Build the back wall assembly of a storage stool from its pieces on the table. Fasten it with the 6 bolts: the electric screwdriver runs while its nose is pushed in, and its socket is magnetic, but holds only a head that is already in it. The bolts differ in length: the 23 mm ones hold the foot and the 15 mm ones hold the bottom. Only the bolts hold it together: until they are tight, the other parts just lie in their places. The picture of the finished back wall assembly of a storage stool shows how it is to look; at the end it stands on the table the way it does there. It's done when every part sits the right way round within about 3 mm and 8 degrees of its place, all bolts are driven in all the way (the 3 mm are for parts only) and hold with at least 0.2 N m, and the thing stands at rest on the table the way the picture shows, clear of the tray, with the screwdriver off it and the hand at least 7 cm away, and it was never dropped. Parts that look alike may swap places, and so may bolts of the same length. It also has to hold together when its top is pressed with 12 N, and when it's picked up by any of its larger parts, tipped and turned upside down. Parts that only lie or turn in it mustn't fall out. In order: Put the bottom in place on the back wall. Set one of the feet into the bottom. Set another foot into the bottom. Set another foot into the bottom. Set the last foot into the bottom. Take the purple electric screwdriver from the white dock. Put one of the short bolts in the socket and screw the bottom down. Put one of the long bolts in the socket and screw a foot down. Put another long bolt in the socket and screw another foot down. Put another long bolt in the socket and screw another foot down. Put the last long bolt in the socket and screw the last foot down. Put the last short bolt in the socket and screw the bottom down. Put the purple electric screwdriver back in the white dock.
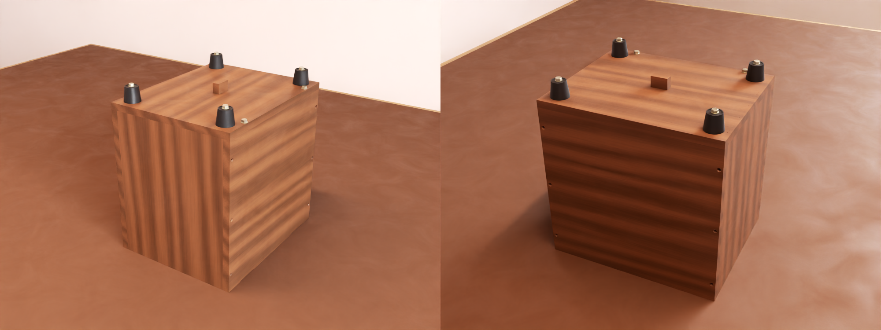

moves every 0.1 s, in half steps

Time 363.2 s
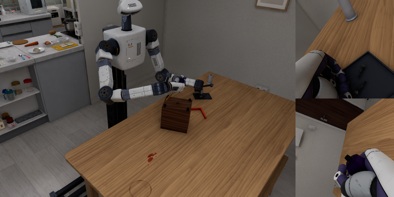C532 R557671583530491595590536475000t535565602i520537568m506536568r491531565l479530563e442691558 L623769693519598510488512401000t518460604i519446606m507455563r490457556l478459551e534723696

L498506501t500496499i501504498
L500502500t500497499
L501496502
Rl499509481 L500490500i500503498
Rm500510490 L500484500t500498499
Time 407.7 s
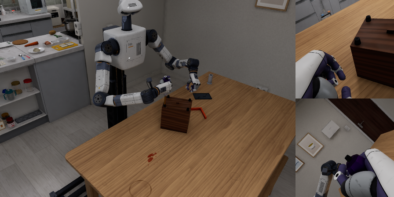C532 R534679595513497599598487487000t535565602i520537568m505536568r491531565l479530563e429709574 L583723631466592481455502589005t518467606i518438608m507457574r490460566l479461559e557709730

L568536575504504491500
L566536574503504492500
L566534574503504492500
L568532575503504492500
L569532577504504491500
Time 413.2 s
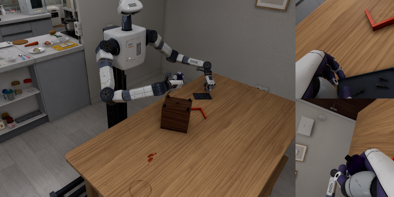C532 R552665587517484597593534489000t535565602i520538568m505536568r491531565l479530563e444694561 L631755687485598489465505594005t518467606i518438608m507457574r490460566l479461559e559699747

hold
R500498500
hold
Rt499504497m500510489
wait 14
Ri501509489m500510489
hold
Rr499512487
hold
Rl500509483
hold
hold
hold
hold
hold
hold
Rr498512487
Ri501509488l499509483
hold
hold
hold
hold
Rt499504498
hold
hold
Rr499512488
hold
hold
hold
hold
hold
hold
hold
hold
hold
Rm500510490
hold
Rt498504497
hold
hold
hold
hold
hold
Rr498512488
hold
Rt499504498
hold
hold
hold
hold
Ri502509489
hold
hold
Rr499512487
hold
Rm499509489l500509483
hold
hold
hold
hold
hold
hold
Ri501509488l499509483
hold
hold
Rm500510490
hold
L498504501
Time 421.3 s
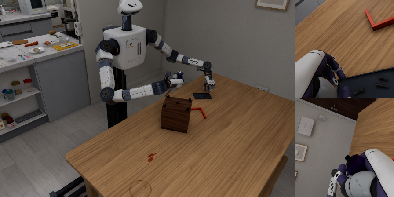C532 R552665587517483597593534489000t535565602i520537568m505536568r491531565l479530563e444694561 L631755687485598489465505594005t518467606i518438608m507457574r490460566l479461559e559699747

L497510499
L493522499500502500500
L490534498
L487542498499504498500
L488546499
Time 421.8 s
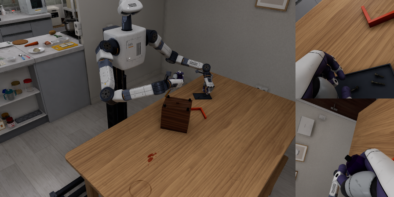C532 R552665587517483597593534489000t535565602i520537568m505536568r491531565l479530563e444694561 L630761687485598490467505594005t518467606i518438608m507457574r490460566l479461559e558702746

L491540500
L496532500
L499522498
Rr498512488 L500514500
L500508500
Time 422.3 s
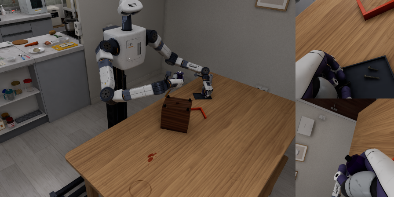C532 R552665587517483597593534489000t535565602i520537568m505536568r491531565l479530563e444694561 L629768687485598489468505594005t518467606i518438608m507457574r490460566l479461559e557704743

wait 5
L500502500
L500504500
L500508500
L500510500
Rm500510489 Li500501499
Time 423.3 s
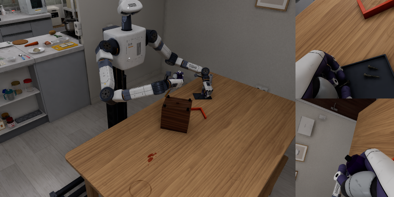C532 R552665587517483597594534489000t535565602i520537568m505536568r491531565l479530563e444694561 L629769687486598489467505594005t518467605i518438608m507457574r490460566l479461559e557704742

Lt500497500i501504499m500500499r500500499l500500499
Lt500495498i501506497m500500497r500500497l500500497
L499508498t500493498i501507497m500500497l501500497
Lm500500497r500500497l501499497
L497506499t500497500m500500497r500500497l501499497
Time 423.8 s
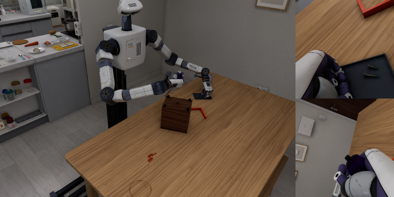C532 R552665587517483597594534489000t535565602i520537568m505536568r491531565l479530563e444694561 L629770687486598490468505594000t518460602i519445605m507457570r490460563l479461556e557704742

Rr499512487 Lt500499501i500501500m500500497
Ri501509489 L498506501t500498500i500502500m500500497r500500497l500500498
L500508500t500497500i500503500m500500497l500500498
Rt498505497 L500510500m500500497r500499497
Lt500499501i500502500m500500497l500499498
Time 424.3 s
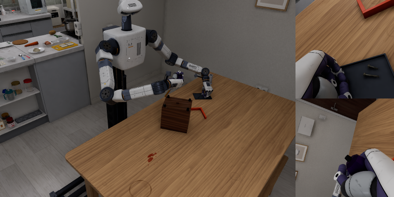C532 R552665587517483597594534489000t535565602i520537568m506536568r491531565l479530563e444694561 L629770687486598489468506594000t518459603i519446605m507457566r491460559l479460553e557704742

Lt500500501i500501500m500499498
L498510501501502502500t500497500i500503499r499499499
Lm500498499l500499499
Lt500496500i501504499r499499499
Lt500496499r500499499
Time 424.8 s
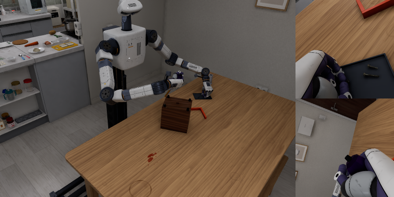C532 R552665587517483597594534489000t535565602i520538568m506536568r491531565l479530563e444694561 L629770687486598490468505595000t518459603i519446605m507455563r490458557l479459551e557704742

Li501505498r500499499
Rl500509483 Lt500495499
hold
Lr500499500e489518483
L498510501t500496499i500504499
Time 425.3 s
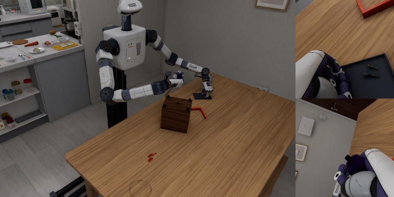C532 R552665587517483597594534489000t535565602i520538568m506536568r491531565l479530563e444694561 L629770687486598490468505595000t518459604i519446606m507455563r490457556l479458551e557705741

Rt499504497 L497506499t500497499
Rr499512488 L497502499i500503499
L498498501t500498499
L498492501
L498484501t500497499
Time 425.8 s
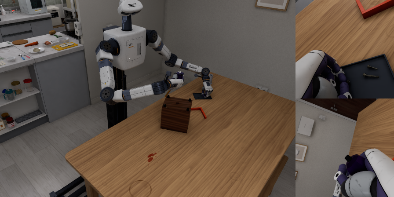C532 R552665587517483597593534489000t535566601i520538568m506536568r491531565l479530563e444694561 L629769687485598490468505595000t518460604i519446606m507455563r490457556l479458551e556706741

L500478500
L501474502
Rl499509484 L501474502
L499474503
L498478501
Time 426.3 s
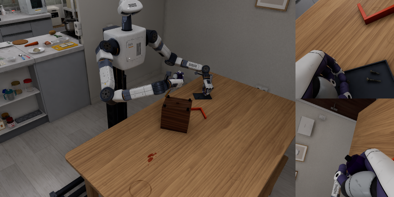C532 R552665587517483597593534489000t535566601i520538568m506536568r491531565l479530563e444694561 L629763687485598490468505595000t518459605i519446607m507455563r490457556l479458551e556705743

hold
Rr498512487
Rt499504498
hold
Ri502509488 Lt501497499
hold
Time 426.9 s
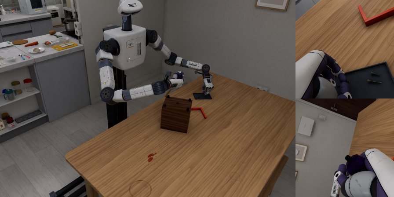C532 R552665587517483597593534489000t535565602i520538568m506536568r491531565l479530563e444694561 L628762687485598490468505595000t518459605i519446607m507455563r490457556l479458551e556704744

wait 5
Ri501509488
hold
Rl500509483
hold
hold
hold
Rl499509483
hold
hold
hold
Li500503499
hold
hold
Lt500496498
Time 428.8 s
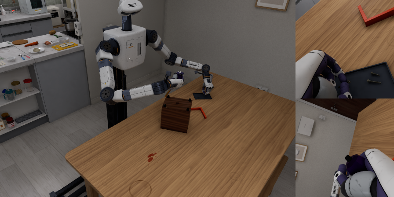C532 R552665587517483597593534489000t535565602i520537568m506536568r491531565l479530563e444694561 L628762687485598490468505595000t518459605i519446607m507455563r490457556l479458551e556704744

hold
Rr499512488
hold
hold
Rt498504498
hold
hold
Rt498504497
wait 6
R499496507 L499498498
R500490513498498496500t499504498 L497494495497498504500
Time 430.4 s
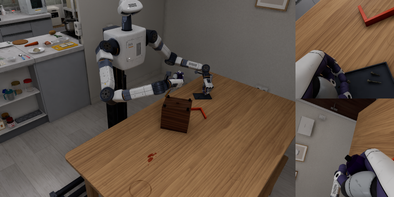C532 R552665587517483597594534489000t535565602i520537568m506536568r491531565l479530563e444694561 L628762687485598490468505595000t518459605i519446607m507455563r490457556l479458551e556704744

R501482529498498492500 L493488490495496507500
R504472543499498485500 L487484484493496513500
R506464563499496480500e515512512 L481478476489496517500
R505456579498496474500 L475468470485494524500
R504454590497494472500 L471460466483494527500
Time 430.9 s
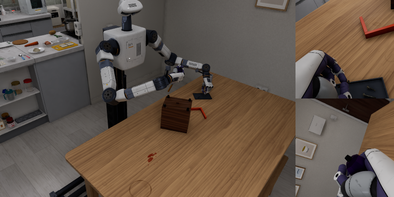C532 R553658599512482598598520492000t535565602i520537568m506536568r491531565l479530563e448696564 L624757682474595482464508593000t518459605i519446607m507455563r490457556l479458551e556705743

R505454597498494470500r498512487 L465454464483494532500
R507456600498494470500 L463450463482494534500
R505458601498494470500 L460450462481494537500
R503462600498494470500 L459448465481496537500
R504464602498496470500 L458444468484498538500
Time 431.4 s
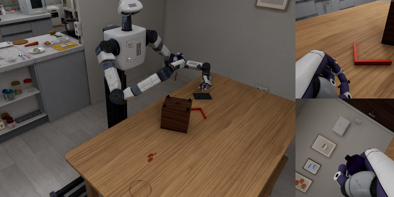C532 R554647624502482598600494497000t535565602i520537568m506536568r491531565l479530563e458702573 L614744672450580466457511589000t518459605i519446607m507455563r490457556l479458551e555707741

R506466603499496469500 L460440471484500538500
R509468604499494467500r499512487e553514558 L459438474485502540500
R512470604498494470500 L461438477486502539500
R512468604498494470500 L460438480488504538500
R508468602498496470500e555496553 L460438485488506538500t501496497
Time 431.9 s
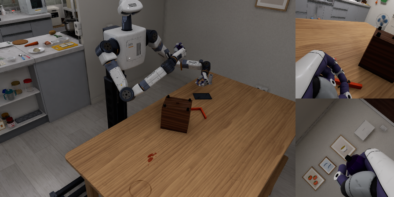C532 R556639650492483598595467502000t535565602i520537568m506536568r491531565l479530563e472706588 L603728666427555459455506589000t518459605i519446607m507455563r490457556l479458551e554708739

R504470599498496470500e547482530 L462438488488508538500
R502474587498496474500t499504497e541474510 L464438492490508537500
R501480572498496479500e537474506 L462436493493510538500
R504486550499498485500e527480504 L462438497493512538500
R501490533499498489500l500509483e518484504 L464438501493514538500
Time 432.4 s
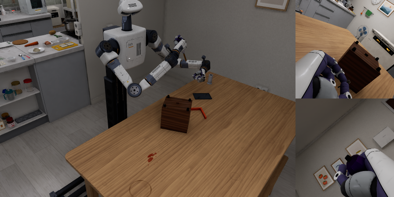C532 R557634670485486598586449505000t535565602i520537568m506536568r491531565l479530563e482701594 L593711664411526462460500592000t518459605i519446607m507455563r490457556l479458551e554709738

R500494518 L468440503493516535500
R499496507498500496500 L470444502495514530500
L474454502497512524500
L479464504498510522500
R499500498 L487474505498508517500
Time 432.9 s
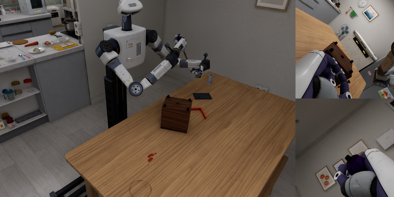C532 R557633672484487598584446506000t535565601i520537568m506536568r491531565l479530563e483700595 L586699665404504471470495595000t518459605i519446607m507455563r490457556l479458551e553709738

L490484503498506510500
Rt498504498l499509483 L495492503500504504500
Ri501509489 Li500503499
hold
hold
hold
hold
hold
hold
Rr498512488
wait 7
Rt499504497
hold
Rr499512487
hold
Rt499504498
hold
Rm499510490
hold
hold
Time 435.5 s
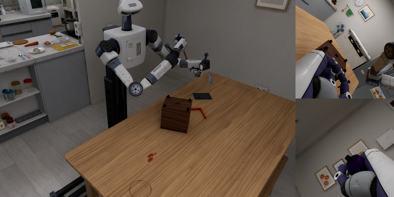C532 R557633672485487598584446506000t535565602i520538568m505536568r491531565l479530563e483700595 L585695665403497474474494596000t518459605i519446607m507455563r490457556l479458551e553709737

R503504501e500498496
R505510502501502497500e498500496
R510522502504504498500e493508499 Li500502500
R513532502504506498500l500509483e488516506
R517546502505508497500e485522515
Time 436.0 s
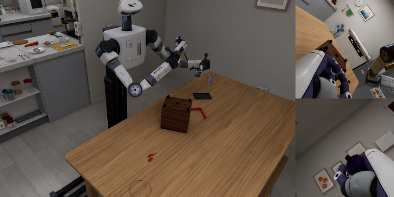C532 R559637672487485598584445503000t535565602i520538568m505536568r491531565l479530563e482702595 L585696665403497474474494596000t518459605i519446607m507455563r490457556l479458551e553709738

R522552504507508496500e484524522
R523554506505508497500m500510489e487522523
R522548507504506498500e491518521
R517538507504504498500e494512514
R512526505
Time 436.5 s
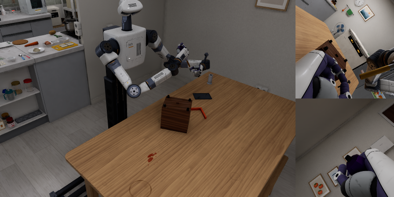C532 R565650673492479597583444494000t535565602i520538568m505536568r491531565l479530563e479707601 L585695665403497474474494596000t518459605i519446607m507455563r490457556l479458551e553709738

R509516504500502500500i502509488e501500502
R505508502e502494495
Rl499509483
R500500500
hold
hold
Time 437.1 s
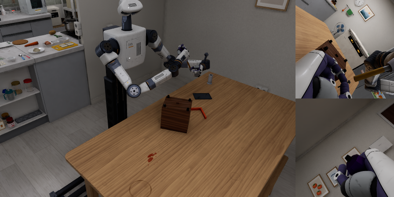C532 R566652674493479597583444494000t535565602i520537568m505536568r491531565l479530563e479707601 L585695665403497474474494596000t518459605i519446607m507455563r490457556l479458551e553709737

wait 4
Ri501509488
Rm500510489
hold
hold
Lt500495497
hold
hold
L500498500501500502500i501504498
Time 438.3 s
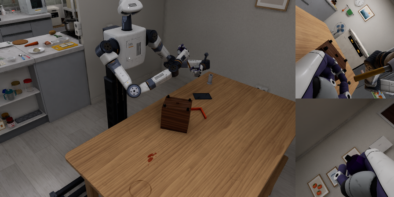C532 R566652674493479597583444494000t535565602i520537568m505536568r491531565l479530563e479707601 L585695665403497474474494596000t517457604i519446609m507455563r490457556l479458551e553709737

L500496500503502505500t501499500
Rr498512488 L500492500502502508500t501499500i501504497m500501501l500500501
Rt498504498l500509483 L498492501
L500502500499500498500t500497499m499500500
L500506500
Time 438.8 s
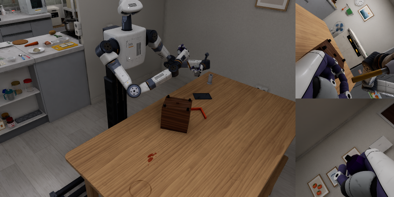C532 R566652674493479597583444494000t535565602i520537568m505536568r491531565l479530563e479707601 L585694665403494475476492597000t518458604i519448607m507455563r490457556l478458551e553709737

hold
Ll500500499
Rr499512488
L498500501501500497500
Rl499509483 L500498500504500487500
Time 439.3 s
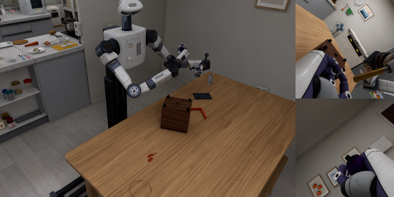C532 R566652674493479597583444494000t535565602i520537568m505536568r491531565l479530563e479707601 L585695665403496475475493597000t518457605i519447607m506455563r490457556l478458551e554709737

L502494499508502476500
Rt499504497 L502492499508502469500
L500492500509502466500
L500492500509502466500
L500492500508504469500
